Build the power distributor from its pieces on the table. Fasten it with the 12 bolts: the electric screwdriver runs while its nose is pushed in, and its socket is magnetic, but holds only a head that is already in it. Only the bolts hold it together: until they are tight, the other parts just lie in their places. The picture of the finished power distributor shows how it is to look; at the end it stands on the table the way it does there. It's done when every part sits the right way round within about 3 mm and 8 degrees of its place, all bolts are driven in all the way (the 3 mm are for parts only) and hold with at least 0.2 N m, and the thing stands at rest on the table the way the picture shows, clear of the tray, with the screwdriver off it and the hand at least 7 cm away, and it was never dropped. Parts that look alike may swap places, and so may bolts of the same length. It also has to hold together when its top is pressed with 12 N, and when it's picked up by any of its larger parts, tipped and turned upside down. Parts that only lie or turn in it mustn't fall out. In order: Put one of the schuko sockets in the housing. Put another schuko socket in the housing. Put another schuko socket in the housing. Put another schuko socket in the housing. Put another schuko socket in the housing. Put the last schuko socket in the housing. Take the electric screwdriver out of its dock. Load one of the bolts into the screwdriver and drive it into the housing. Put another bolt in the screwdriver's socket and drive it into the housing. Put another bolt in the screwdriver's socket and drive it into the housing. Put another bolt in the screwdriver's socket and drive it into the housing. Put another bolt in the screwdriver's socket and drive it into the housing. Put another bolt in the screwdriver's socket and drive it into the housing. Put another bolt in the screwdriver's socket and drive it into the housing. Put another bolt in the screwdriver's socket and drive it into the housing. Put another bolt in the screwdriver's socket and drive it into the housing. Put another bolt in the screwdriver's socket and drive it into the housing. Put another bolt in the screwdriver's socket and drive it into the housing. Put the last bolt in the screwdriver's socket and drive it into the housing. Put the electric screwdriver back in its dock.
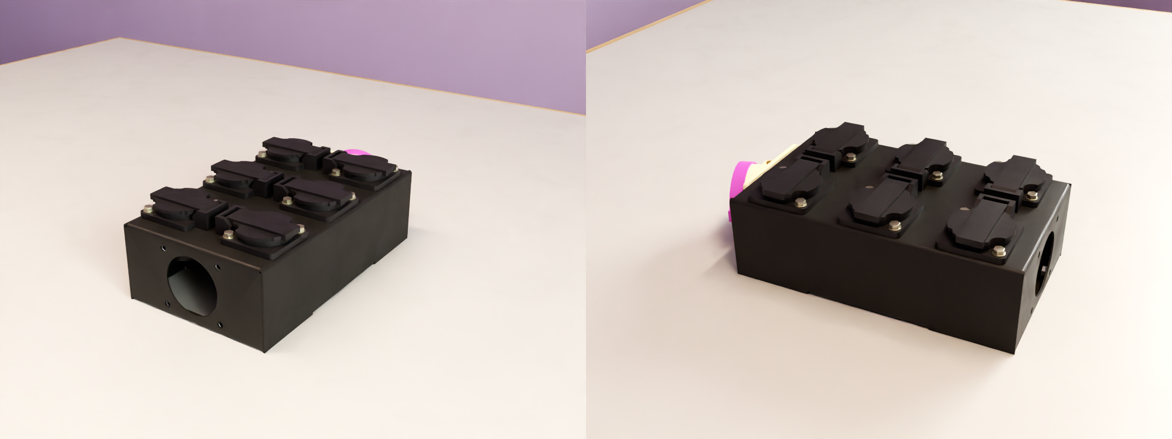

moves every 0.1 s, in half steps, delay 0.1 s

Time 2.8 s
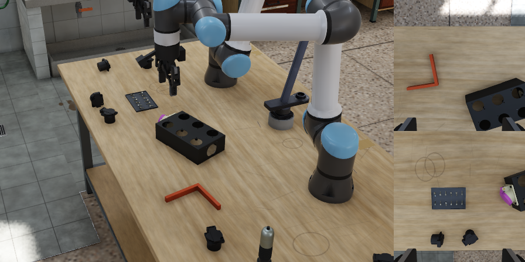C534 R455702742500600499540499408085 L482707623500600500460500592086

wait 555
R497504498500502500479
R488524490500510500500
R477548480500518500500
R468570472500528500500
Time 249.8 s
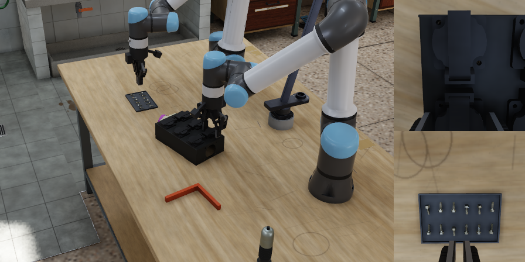C534 R448770752499600499540499408008 L520774665500600500433500574058

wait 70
L500492500
L500476500
L499456497
L500440493
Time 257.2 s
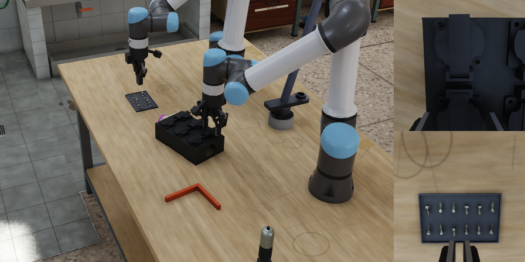C534 R448770752499600499540499408008 L520769665500600500433500574058

L501430479
L509426458498498499500
L512422441
L515424433501498498500
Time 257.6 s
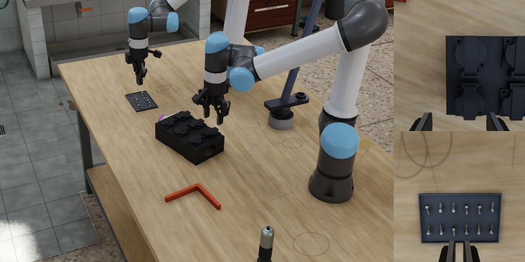C534 R448770752499600499540499408008 L522754657499600500433500574058

L514422428501496498500
L512424424498496499500
L512430419
L514440413497498498500
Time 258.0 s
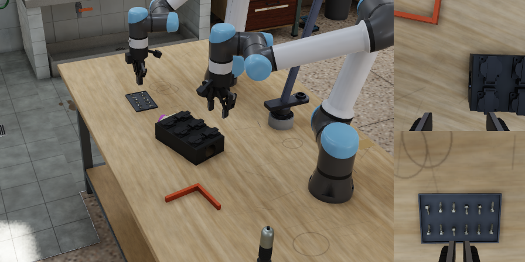C534 R448770752499600498540499408008 L525737641499600501431499572058

L515448407497496498500
L517454404499496497500
L517462404499496497500
L516470398498496499500
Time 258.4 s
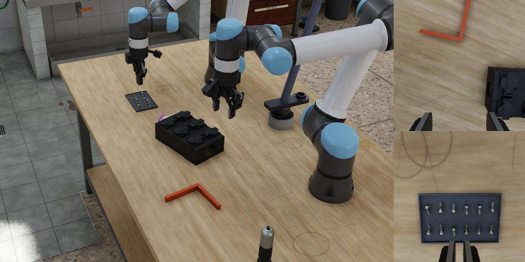C534 R448770752499600498540499408008 L528727620499600501429499570058

L517480397498496499500
L520486396
L521494399497496498503
L518500395497496498503
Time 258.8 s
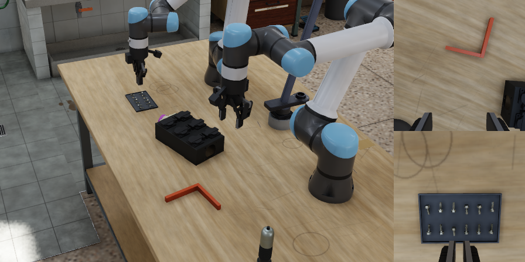C534 R448770752499600498540499408008 L532724598499600500427499569062

L517502397498496499495
L520500393498496499500
L521500394498496499500
L521502394498496499500
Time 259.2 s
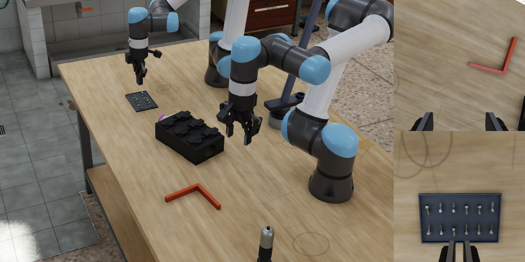C534 R448770752499600498540499408008 L537723575499600501425499567057

L522504393498496499500
L520502393498496499500
L516504398498496499500
L517506397498496499500
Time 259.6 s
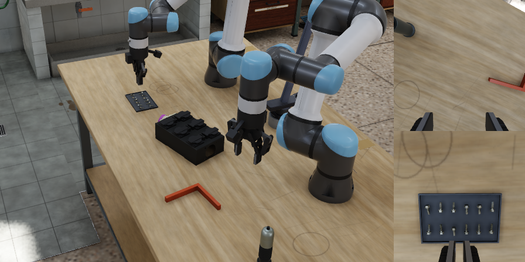C534 R448770752499600498540499408008 L541724552499600501424499564057

L517508401498496499500
L518510399498496499500
L517512401498496499500
L517518397497496501500
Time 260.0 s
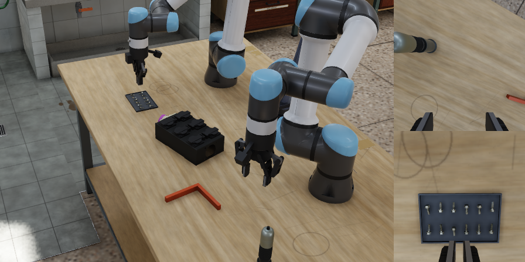C534 R448770752499600498540499408008 L545726530500600501422499562057

L517524397497496501500
L519524402498496499500
L516524413498496499500
L510516437
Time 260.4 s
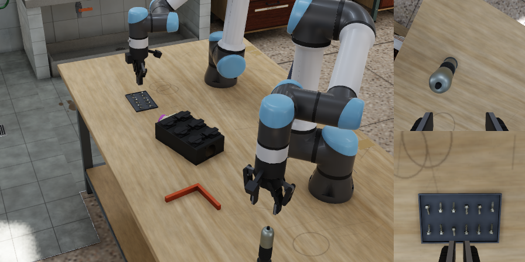C534 R448770752499600499540499408008 L549731509500600501420499560057

L507510459
L503504485
hold
hold
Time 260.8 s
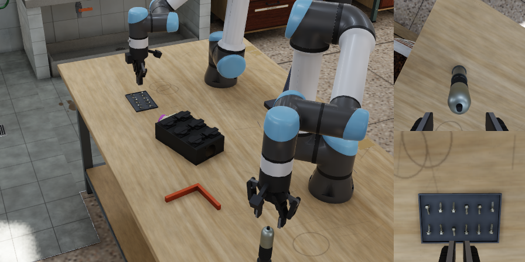C534 R448770752499600499540499408008 L550732504500600500420500560057

hold
L500498500
hold
hold
hold
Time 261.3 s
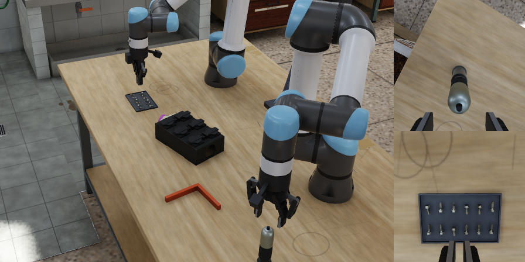C534 R448770752499600499540499408008 L550732504500600500420500560057

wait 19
L500502500
L501512498
L499522497
L499534497
L498544499501500498500
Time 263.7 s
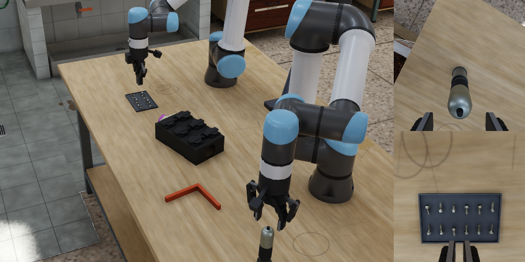C534 R448770752499600499540499408008 L550736504500600500420500560057

L498546499
L499546502
L499546502
L499546502
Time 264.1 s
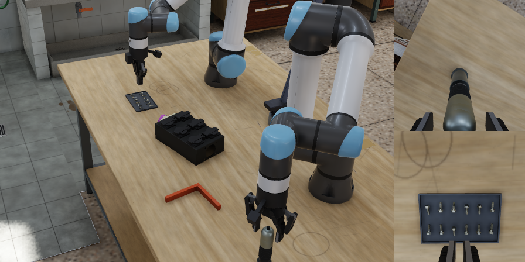C534 R448770752499600499540499408008 L549747504501600500420500560057

L500532500
L502520501
L501510498
hold
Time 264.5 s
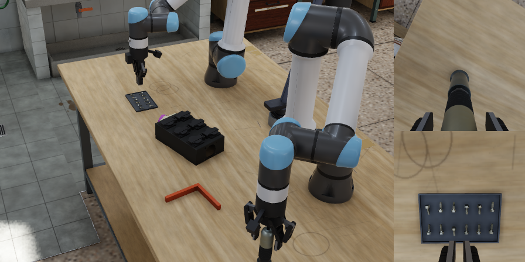C534 R448770752499600499540499408008 L549752504501600500420500560057

hold
L500500500500500500460
L500500500500500500460
L500500500500500500460
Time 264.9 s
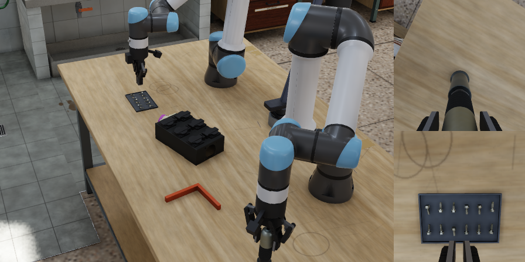C534 R448770752499600499540499408008 L549752503501600500420500560034

L502500501502500501490
L502500501502500501490
L501500503500500500490
L499500502
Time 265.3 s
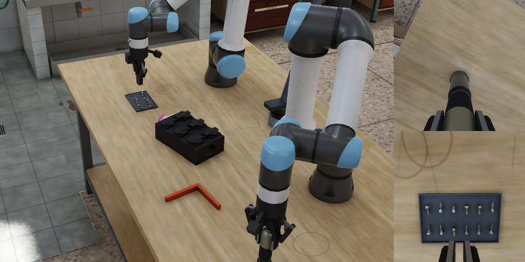C534 R448770752499600499540499408008 L549752503500600500420500560034

hold
hold
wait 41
R500500500500502500500 L500498500
R500500500500510500500 L500480500
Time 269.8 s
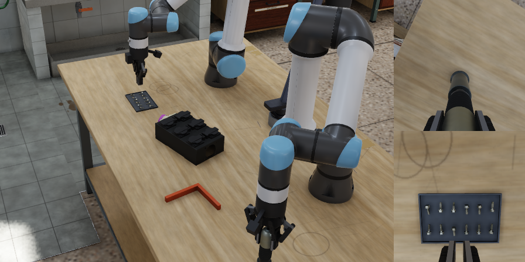C534 R448770752499600499540499408008 L549752503500600500420500560034

R501502498500518500500 L500458500
R502504497500528500500 L498434499
R501504496500534500500 L501424498
R501504496500536500500 L501418498
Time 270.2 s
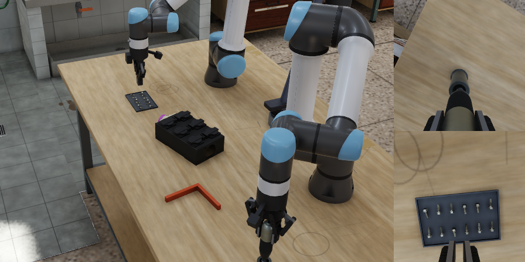C534 R449771751499600499524499403008 L549742504500600500420500560034

R501504496500536500500 L500422500
R502504497500536500500 L498422503
R501504498500536500500 L494424513
R501502498500538500500 L489442546497498501500
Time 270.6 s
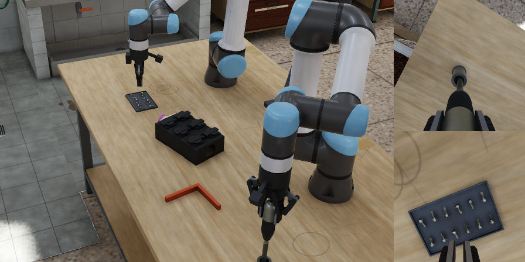C534 R449771750498600499497499400008 L549725504500600500420500560034

R502502497500538500500 L485466578493498503500
R501502496500536500500 L484486597491498503500
R499504497500536500500 L484492604492498505500
R499504497500536500500 L484494604494498506500
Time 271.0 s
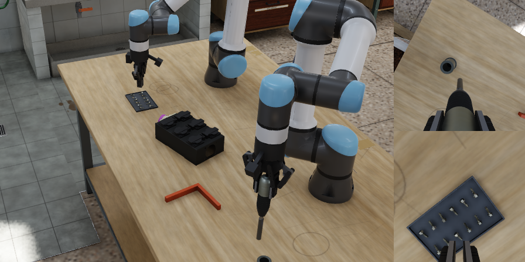C534 R449772750499600500469499405008 L546719522498600495419502558034

R501504496500536500500 L482494601496498507500
R501504496499536502500 L481494602495498508500
R501504498499536502500 L483498603495498508500
R501504498500536500500 L484498602497498508500
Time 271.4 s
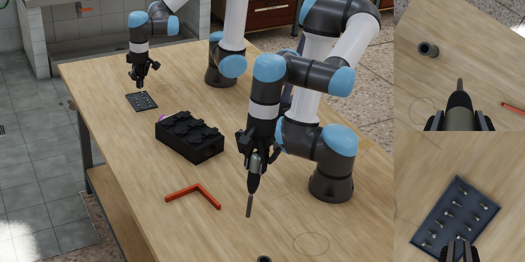C534 R449773749498600500444499417008 L542718544493599489418500557034

R501504496500538500500 L483496603499498509500
R501504496500536500500 L484494604498498511500
R502504497498536499500 L486494606498498511500
R502504497498536499500 L485492607500498512500
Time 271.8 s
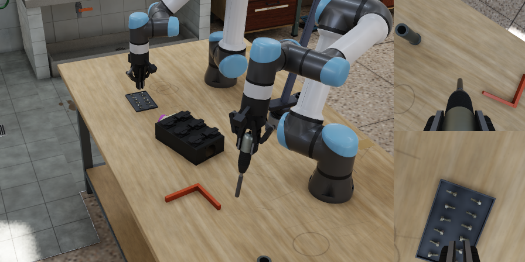C534 R449774748499600500423499436008 L539718567487598487417496555034

R501502496500536500500 L484492604501498513500
R501502496500536500500 L483492606502498511500
R501502496500536500500 L484492604504500512500
R502504497500538500500 L485492607504500512500
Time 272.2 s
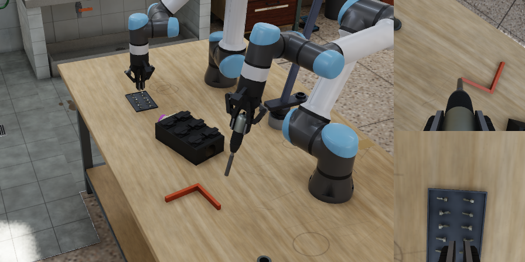C534 R449775747499600500408500460008 L535717590479597486416490554034

R502504497500538500500 L485490610506498513500
R502504497500536500500 L485492607506498513500
R501504496499536502500 L483494603507500512500
R501504496499536502500 L482496605508500513500
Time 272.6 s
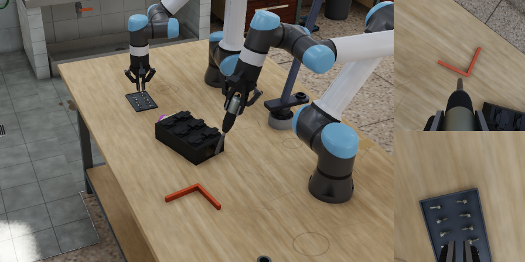C534 R450775747500600500401500488008 L532716614470595489417480552034

R501504496500534500500 L483496606508500513500
R499504497500536500500 L483496606510500511500
R501506498500536500500 L483496606512502510500
R502506497500536500500 L482496605512502510500
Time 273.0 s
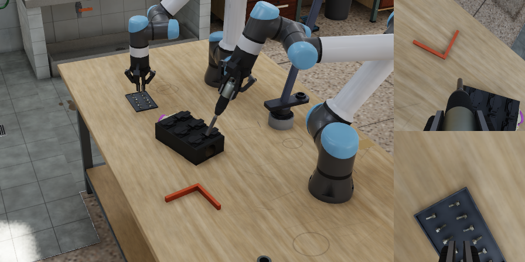C534 R450776746500600500401499515008 L529715637463593494419471550034

R501504496500538500500 L482496605512500510500
R501504496500538500500 L482496605515500510500
R501504496500536500500 L482494605517502511500
R502506497500536500500 L481494602516502508500
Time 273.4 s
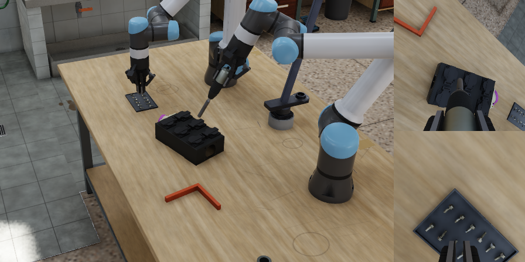C534 R450777745500600501409500542008 L525714660456590502421460547034

R502506497500536500500 L479496606516502508500
R499506497500536500500 L478494607517502507500
R499506497500536500500 L480494607518502505500
R499508497500536500500 L482494605520502506500
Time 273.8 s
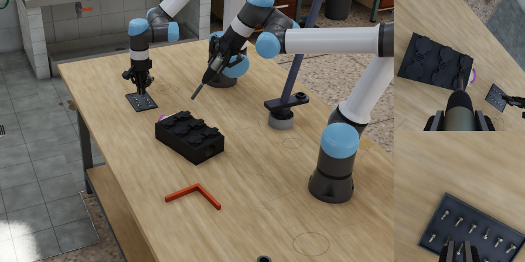C534 R450779744500600501425500566008 L521714683452587513424451543034

R501508496500536500500 L482494601520502506500
R501510496499536502500 L486496579515504503500
R502512497499536502500 L490496551511502502500
R504520498498532499500 L494496524
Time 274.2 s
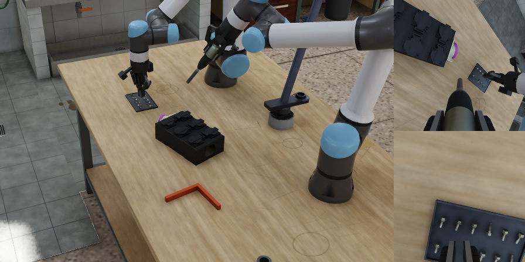C534 R450781743500600500446500584008 L518713703450584523425445538034

R502526497500526500500
R501526498500514500500
R500522500
R502512501500500500500
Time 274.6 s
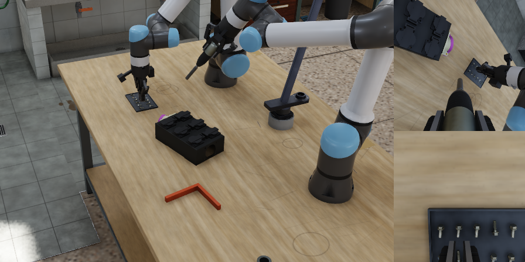C534 R451786743501600500460501592008 L518713704450583524426444537034

R500504500
L499498502
hold
hold
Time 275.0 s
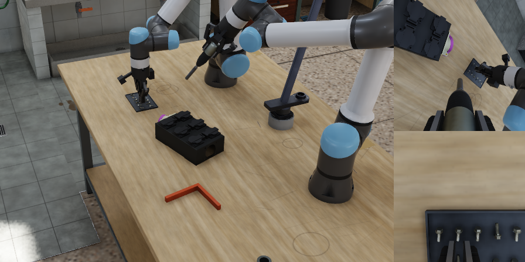C534 R451787743501600500460500592008 L518713705450583524426444537034

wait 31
R500502500
R499506497
R498508496
R498508499
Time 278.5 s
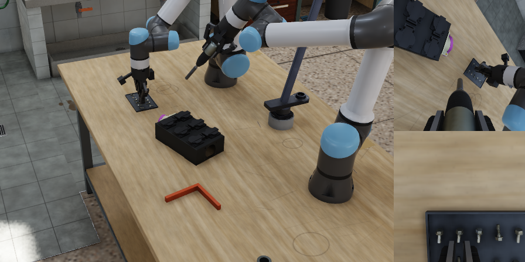C534 R451788742501600500460500592008 L518713705450583524426444537034

R500510500
R500510500
R500508500
R500506500
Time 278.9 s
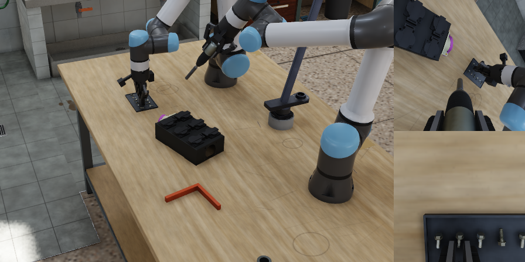C534 R451790743501600500460500592008 L518713705450583524426444537034

R500506500
R500506500
hold
R500500500
hold
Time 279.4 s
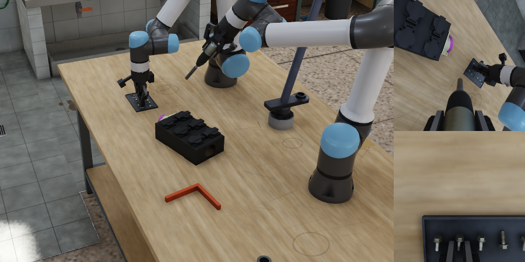C534 R450791742501600500460500592008 L518713705450583524426444537034

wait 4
R500500500500500500492
hold
hold
hold
